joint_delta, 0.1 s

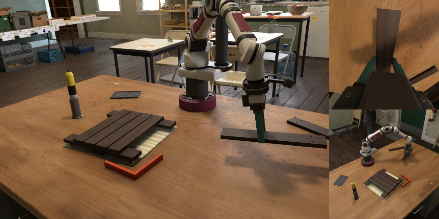R joints -50 49 74 -7 65 98, 294 409 95, -11 12 -99, -95 -32 6, 47. Camera 1049 673 506, -71 -59 -38, -62 78 -7

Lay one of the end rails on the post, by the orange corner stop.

R549476541489523346490
